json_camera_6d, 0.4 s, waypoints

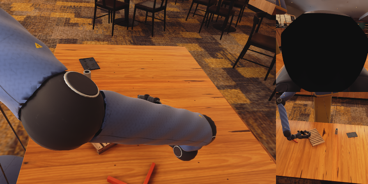R 3 39 866, -55 -53 65, 83 -26 50, 0, tips 0 -5 169, 15 8 173, -15 8 173. Base. Camera 708, 10 -81 -58
{"arm": {"position": [0.003, 0.039, 0.866], "rotation": [0.092, -0.810, -0.579, 0.828, -0.260, 0.496], "gripper": 0.000, "thumb": [0.000, -0.005, 0.169], "index": [0.015, 0.008, 0.173], "middle": [-0.015, 0.008, 0.173]}, "base": [0.000, 0.000, 0.000]}

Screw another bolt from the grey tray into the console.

{"arm": {"position": [0.003, 0.038, 0.865], "rotation": [0.091, -0.812, -0.576, 0.830, -0.258, 0.495], "gripper": 0.000, "thumb": [0.000, 0.004, 0.166], "index": [0.015, -0.001, 0.171], "middle": [-0.015, -0.002, 0.171]}, "base": [0.000, 0.000, -0.001]}
